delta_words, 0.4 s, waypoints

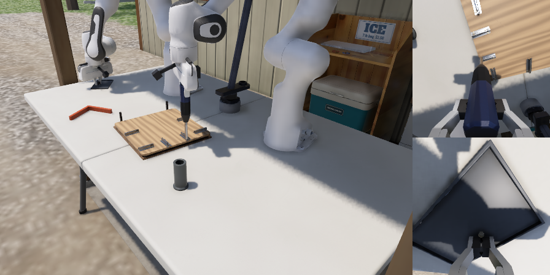R -622 572 1695, 0 100 0, -63 0 -78, 2. L -73 369 1008, 0 100 1, -30 -1 95, 33. Camera 587, 0 48 88, 100 0 0

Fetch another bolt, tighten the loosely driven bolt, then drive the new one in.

R up 29 tipaway 0 close 2 L left 1 tipaway 0 close 33
